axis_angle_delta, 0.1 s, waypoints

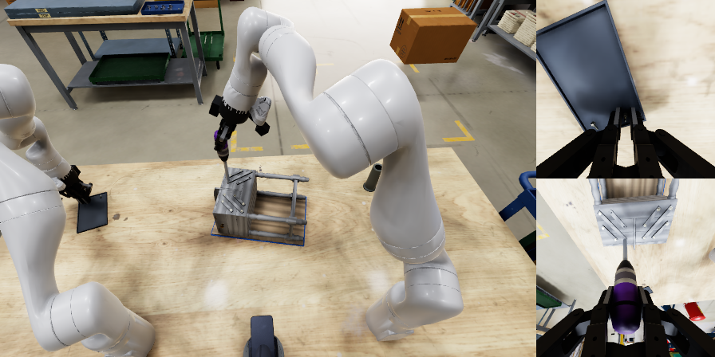R 468 82 322, 10 38 -92, -97 26 0, 33. L 519 620 28, 0 0 -100, 3 100 0, 12. Camera -84 -5 821, 63 -4 -77, -7 -100 0

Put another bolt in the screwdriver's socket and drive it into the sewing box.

right position: -0.1 0.0 -0.3; rotation: -0.38 -0.20 0.90 0.3; gripper: 2.2
left position: 0.0 -0.1 -0.2; rotation: -0.89 0.14 -0.44 0.1; gripper: 0.6
